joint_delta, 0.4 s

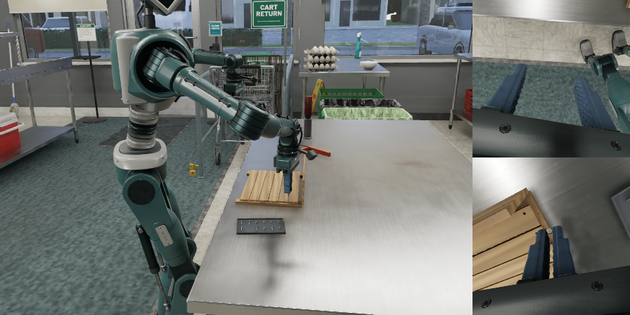R joints 58 45 -86 97 64 -74 90, 431 -212 72, 1 0 -100, -57 -82 0, 6. L joints 72 76 -80 119 83 -85 13, 373 336 230, -1 0 -100, -50 -86 1, 56. Torso joints 476. Base. Camera -9 -1483 631, 19 93 -32, 98 -21 -2

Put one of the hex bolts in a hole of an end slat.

R507454464498379518469494 B500500500
